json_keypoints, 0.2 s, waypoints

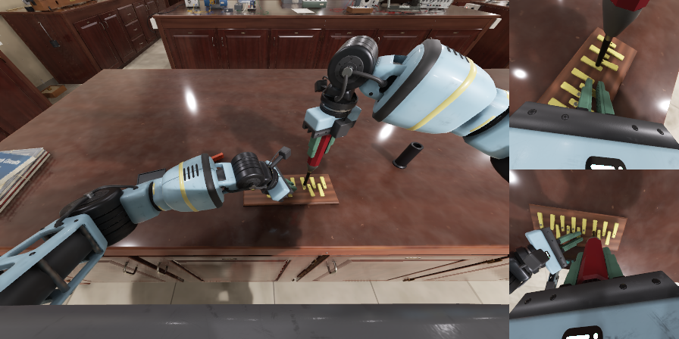R 541 -171 185, 0 0 -100, 37 -93 0, 33. L 523 -119 39, 27 -65 -71, -93 -38 0, 9. Base. Head 0 50. Camera 204 0 506, 64 0 -77, 0 -100 0
{"right": {"points": [540.7, -171.7, 305.1, 530.9, -146.5, 185.2, 550.8, -195.9, 185.0]}, "left": {"points": [490.4, -41.0, 124.1, 509.1, -124.9, 39.0, 536.1, -113.8, 39.1]}, "base": [0.0, 0.0, 0.000], "head": [-0.002, 0.873]}

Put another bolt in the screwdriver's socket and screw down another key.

{"right": {"points": [540.6, -171.9, 300.1, 537.1, -161.8, 180.2, 544.6, -180.4, 180.1]}, "left": {"points": [491.2, -41.2, 124.3, 509.2, -125.0, 39.0, 536.7, -113.9, 39.1]}, "base": [0.1, 0.4, 0.000], "head": [-0.014, 0.871]}
